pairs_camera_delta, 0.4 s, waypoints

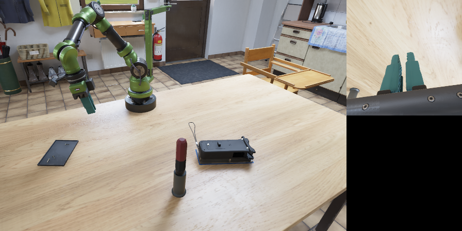R -316 -25 838, 18 82 55, -19 -52 83, 12. Camera 584, 3 -86 -52

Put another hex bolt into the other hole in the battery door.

position x=-120 y=+107 z=+35 rotation rx=+1.8 ry=+8.9 rz=-8.7
